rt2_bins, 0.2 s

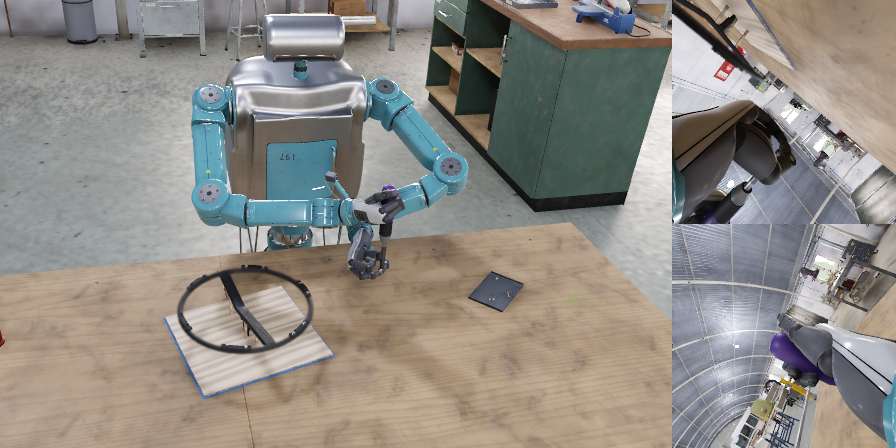R 568 161 339, -1 91 41, 100 -1 3, 0, tips 67 95 78, 21 30 76, 5 28 63. L 578 114 132, 87 49 3, -49 86 12, 0, tips 19 -42 105, 19 -55 107, 6 -45 63. Base. Camera 1856 -376 1093, -82 23 -52, 24 97 5

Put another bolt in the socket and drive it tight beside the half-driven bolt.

0 129 127 127 128 128 128 255 128 128 128 128 128 128 128 128 128 128 128 128 128 128 128 255 128 128 128 128 128 128 128 128 128 128 128 128
